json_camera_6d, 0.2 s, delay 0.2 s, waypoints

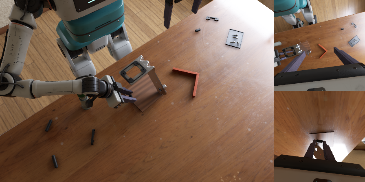R -26 25 1105, 54 16 83, -40 -81 42, 31. L 172 -290 973, 0 46 89, 83 -49 26, 128. Base. Camera 1828, 0 -46 -89
{"right": {"position": [-0.026, 0.025, 1.105], "rotation": [-0.740, 0.559, 0.374, -0.401, -0.814, 0.421], "gripper": 0.031}, "left": {"position": [0.172, -0.290, 0.973], "rotation": [-0.557, -0.737, 0.384, 0.831, -0.494, 0.257], "gripper": 0.128}, "base": [0.000, 0.000, 0.000]}

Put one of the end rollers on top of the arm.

{"right": {"position": [-0.033, 0.031, 1.072], "rotation": [-0.740, 0.554, 0.381, -0.393, -0.816, 0.423], "gripper": 0.028}, "left": {"position": [0.172, -0.291, 0.973], "rotation": [-0.547, -0.743, 0.385, 0.837, -0.486, 0.250], "gripper": 0.128}, "base": [0.000, 0.000, 0.000]}
